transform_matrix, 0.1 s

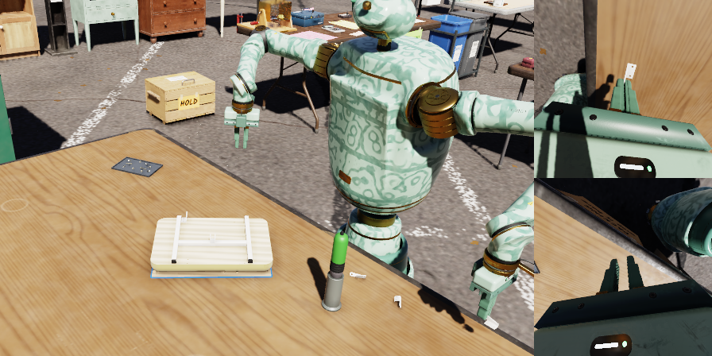R 346 -326 131, 0 -1 -100, -86 50 0, 16. L 190 579 87, 0 1 -100, 98 20 0, 1. Base. Camera 1060 1107 849, -44 -77 -47, -88 47 6
right matrix: -0.503 -0.864 -0.002 0.346 -0.864 0.503 -0.007 -0.326 0.007 -0.002 -1.000 0.131; gripper: 0.016
left matrix: -0.202 0.979 0.003 0.190 0.979 0.202 0.008 0.579 0.007 0.004 -1.000 0.087; gripper: 0.001
base: 0.000 0.000 0.000

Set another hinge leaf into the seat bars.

right matrix: -0.503 -0.864 -0.002 0.346 -0.864 0.503 -0.007 -0.326 0.007 -0.001 -1.000 0.131
left matrix: -0.202 0.979 -0.001 0.190 0.979 0.202 0.001 0.579 0.001 -0.001 -1.000 0.105; gripper: 0.000
